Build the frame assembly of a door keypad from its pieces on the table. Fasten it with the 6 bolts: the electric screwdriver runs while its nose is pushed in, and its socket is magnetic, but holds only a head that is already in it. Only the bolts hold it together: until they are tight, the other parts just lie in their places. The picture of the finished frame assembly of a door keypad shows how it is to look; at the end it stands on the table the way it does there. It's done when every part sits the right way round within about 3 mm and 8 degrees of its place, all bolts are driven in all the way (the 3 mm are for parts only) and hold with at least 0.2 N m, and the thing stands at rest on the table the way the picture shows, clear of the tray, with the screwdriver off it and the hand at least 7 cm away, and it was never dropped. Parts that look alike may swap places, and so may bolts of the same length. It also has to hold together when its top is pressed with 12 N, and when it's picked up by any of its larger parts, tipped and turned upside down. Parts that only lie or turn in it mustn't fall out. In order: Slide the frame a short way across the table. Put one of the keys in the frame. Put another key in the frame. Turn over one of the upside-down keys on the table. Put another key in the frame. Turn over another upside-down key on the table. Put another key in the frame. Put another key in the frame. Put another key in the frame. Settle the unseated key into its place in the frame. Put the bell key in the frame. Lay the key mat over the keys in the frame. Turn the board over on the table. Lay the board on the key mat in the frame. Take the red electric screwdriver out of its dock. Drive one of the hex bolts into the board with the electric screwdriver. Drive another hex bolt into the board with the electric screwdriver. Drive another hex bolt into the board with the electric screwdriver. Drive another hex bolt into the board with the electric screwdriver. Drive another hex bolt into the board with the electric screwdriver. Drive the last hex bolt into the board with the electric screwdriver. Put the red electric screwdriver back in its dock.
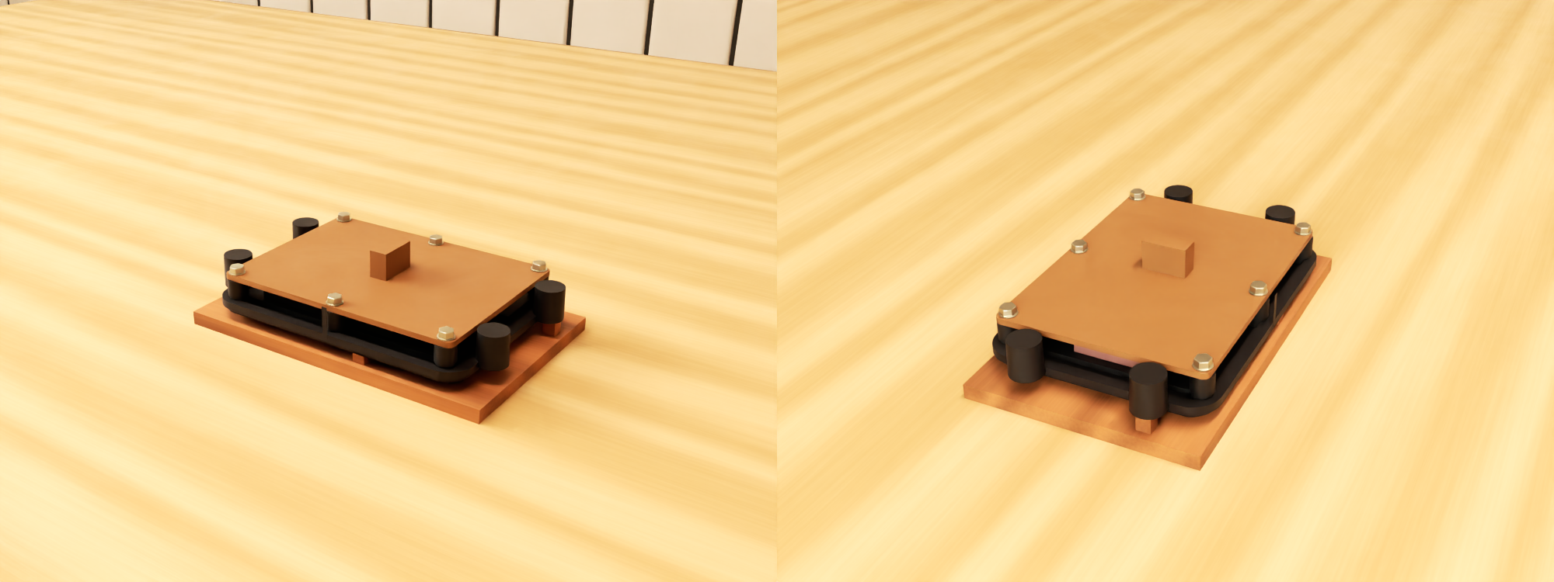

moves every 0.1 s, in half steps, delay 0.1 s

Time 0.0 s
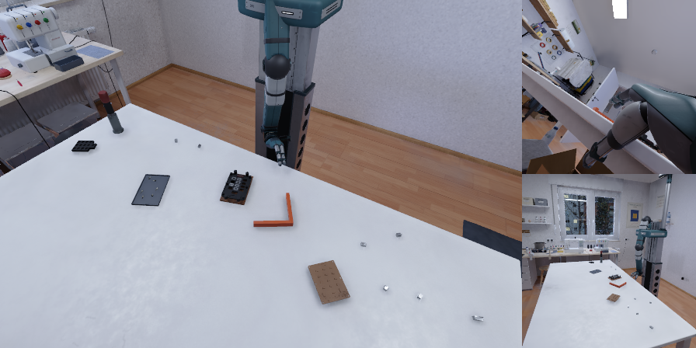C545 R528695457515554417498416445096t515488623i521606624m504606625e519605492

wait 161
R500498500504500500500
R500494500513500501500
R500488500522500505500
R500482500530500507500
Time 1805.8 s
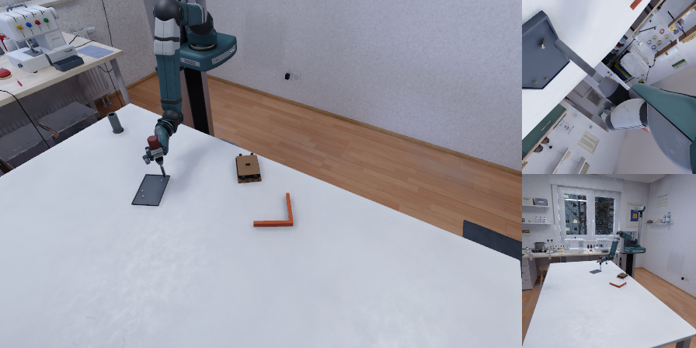C545 R404656425429501429570494429000t535565602i520540564m505540564e425573519

hold
hold
Ri501509494
hold
hold
hold
Ri501509494
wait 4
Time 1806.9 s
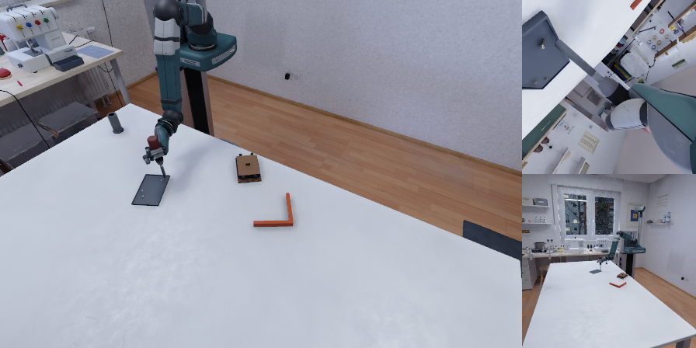C545 R404656425429501429570494429000t535565602i520540565m505540564e425573519

hold
Rm500505496
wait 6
Ri500509494
hold
hold
hold
Rm501505496
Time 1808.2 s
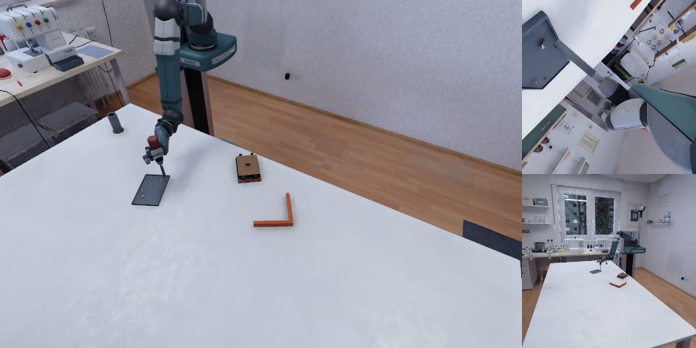C545 R404656425429501429570494429000t535565602i519540564m505540564e425573519

Ri502509494
hold
R494502500
R482508498501502497500
R479510495501504497500
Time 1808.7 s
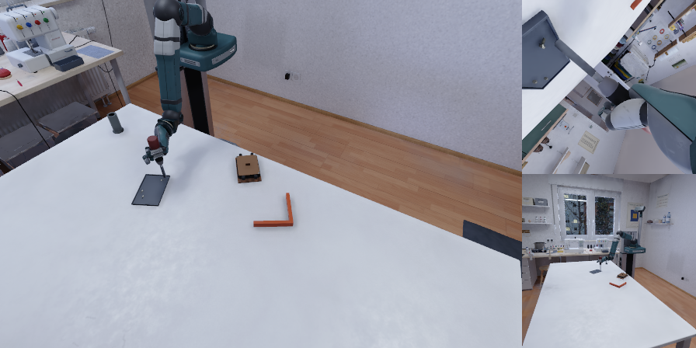C545 R403656425429501430570494429000t535565602i520540564m506540563e425573519

R484508497
R494506500
R499504503
R505502509
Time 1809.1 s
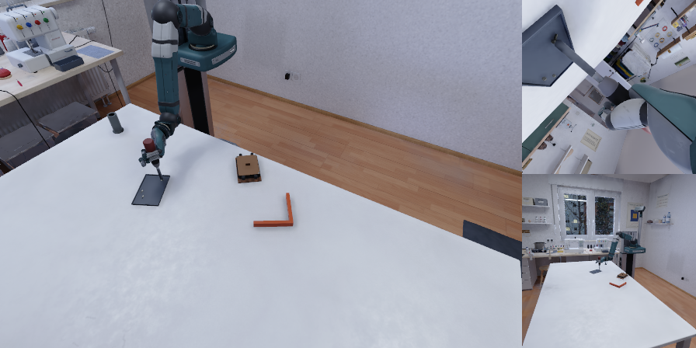C545 R400658424428501431569493428000t535565602i520540564m506540563e424575518

R510500516m500505497
R513500519500498500500
R514498521
R510498516
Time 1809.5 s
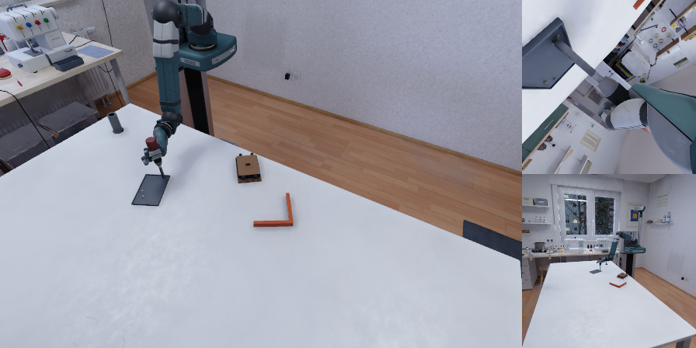C545 R402659427428501430569493428000t535565602i520540564m506540564e424574518

hold
R500496500
R500494500m499505496
R500490500i501509495
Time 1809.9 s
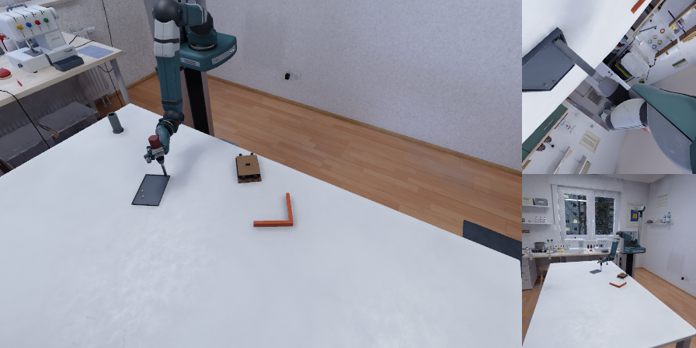C545 R403658429429501430570493429000t535565602i520540564m506540564e425573519

R500490500
R504490501
R513490500500498500500
R517492500m501505496
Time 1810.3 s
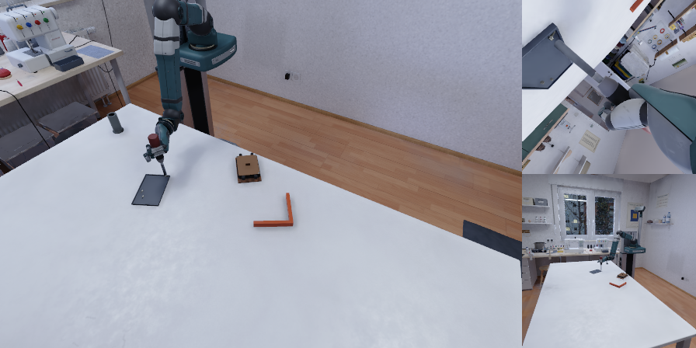C545 R403657429429501430570493429000t535565602i520540565m505540564e425572519

R517496500502498499500
R511498500
R504498501i502509494
R503498501499500498500
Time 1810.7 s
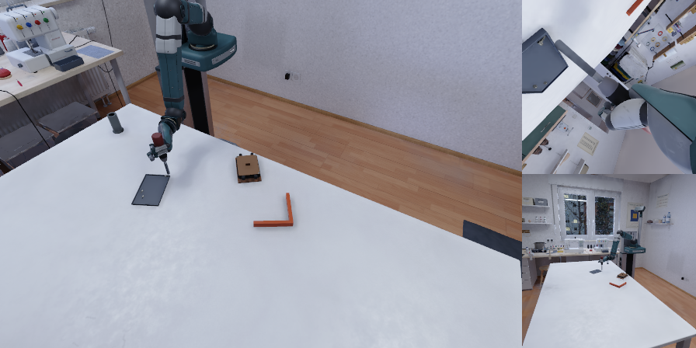C545 R406656429430501428571494430000t535565602i520540565m506540564e427571519

hold
hold
hold
hold
Ri501509494
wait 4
Rm500505497
hold
hold
Ri501509494
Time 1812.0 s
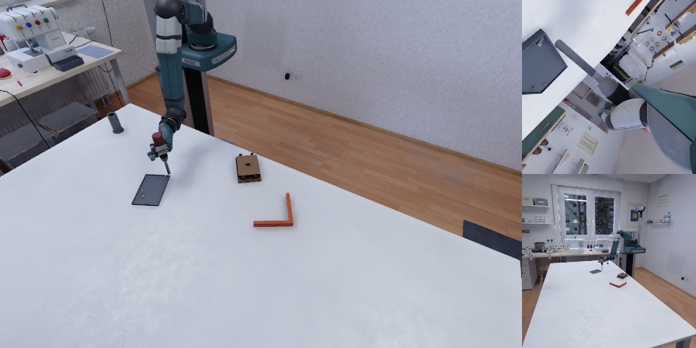C545 R407656429430501428571493430000t535565602i521540565m506540564e427571519

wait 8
Ri500509494
hold
hold
Rm500505496
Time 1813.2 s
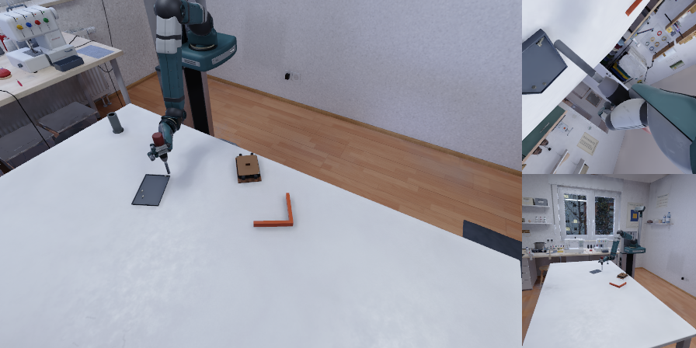C545 R407656429430501428571493430000t535565602i519540565m505540564e427571519

hold
Ri502509494
hold
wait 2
R492502501
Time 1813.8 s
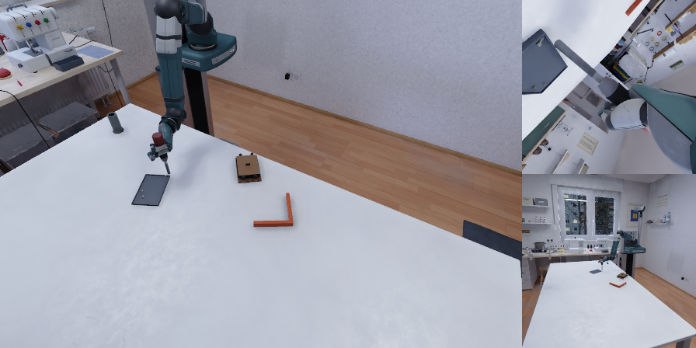C545 R407656429430501428571493430000t535565602i520540564m505540564e427571519

R482506502502504499500
R480508503
R484508501
R492508501500502500500
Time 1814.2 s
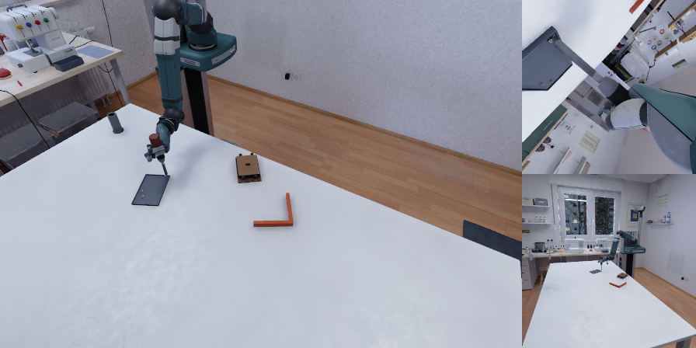C545 R403657429429502430570494429000t535565602i520540564m505540564e425572519

R496508499
R494504496
R490502491
R486500484502502499500
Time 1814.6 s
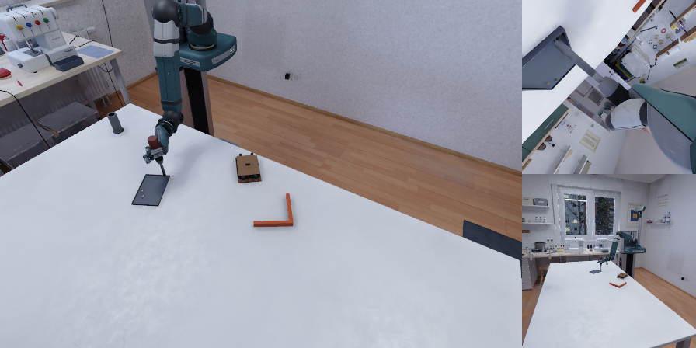C545 R402659429428501430569494428000t535565602i520540564m505540564e424573519

R485498482
R489498487499502498500
hold
R500496500
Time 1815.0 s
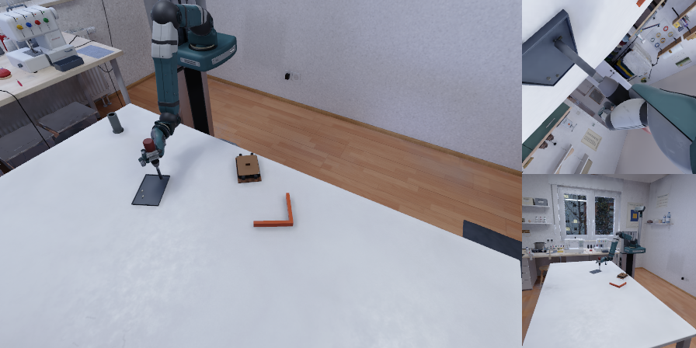C545 R399659425427501431569494427000t535565602i520540564m505540564e423575518

R500492500
R500490500
R501488502
R505488502502500499500
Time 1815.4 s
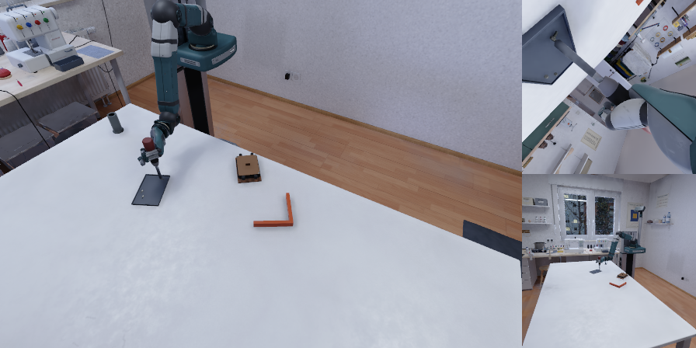C545 R399657425427501431569493427000t535565602i520540564m505540564e423574519

R513490502502498499500
R518494502
R518496504500498500500
R514498504500498500500
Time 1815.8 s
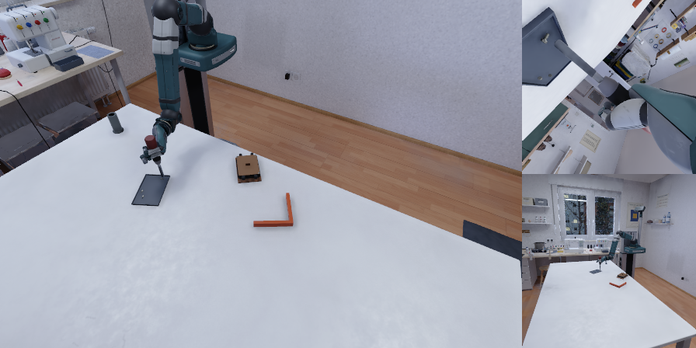C545 R402656426428501430570494428000t535565602i520540564m505540564e424572519

hold
hold
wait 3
Ri502509494m501504496
hold
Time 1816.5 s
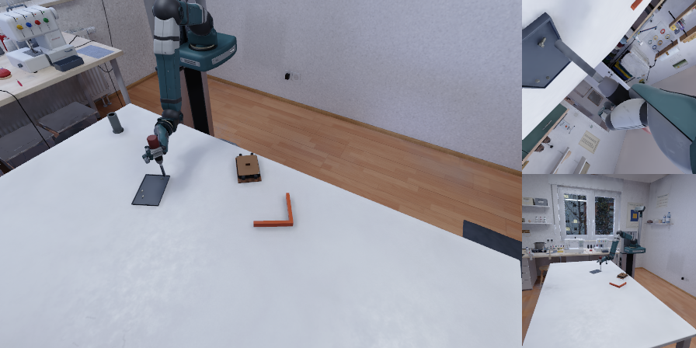C545 R403656426429501430570494429000t535565602i520540564m505540564e425572519

hold
Rm500505496
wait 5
Ri501509495
hold
hold
Ri500509494m499505497
hold
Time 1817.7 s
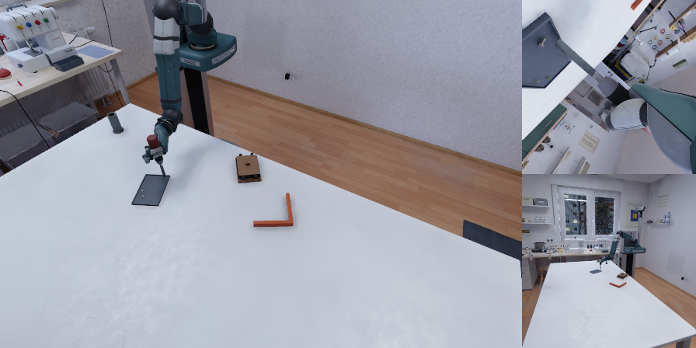C545 R403656426429501430570494429000t535565602i521540565m506540563e425572519

hold
Rm500505496
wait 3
Rm501505496
Ri502509494
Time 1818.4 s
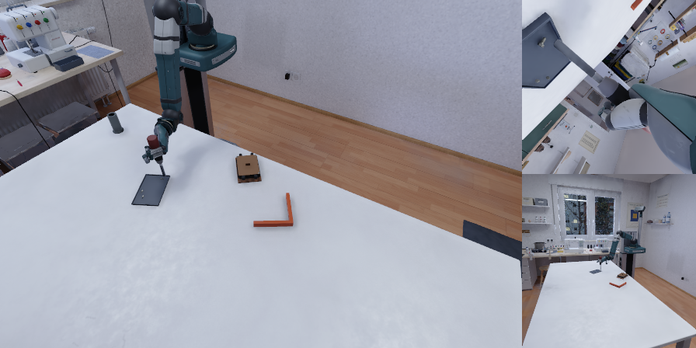C545 R403656426429501430570494429000t535565602i520540564m505540564e425572519

hold
hold
hold
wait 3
R497500503
